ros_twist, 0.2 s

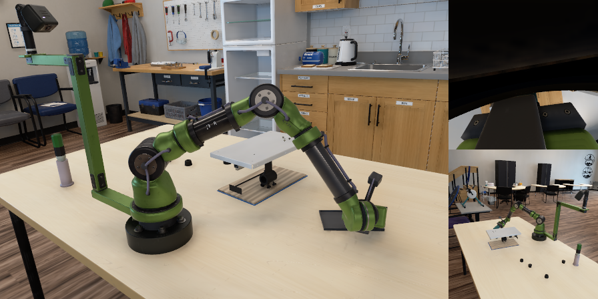R 380 -401 781, 89 18 -42, -20 98 0, 8. Camera -481 -666 1258, 71 63 -32, 65 -76 -6

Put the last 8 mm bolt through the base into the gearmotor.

twist: {linear: {x: -0.001, y: 0.001, z: 0.000}, angular: {x: -0.03, y: 0.03, z: 0.00}}
gripper: {position: 0.005}
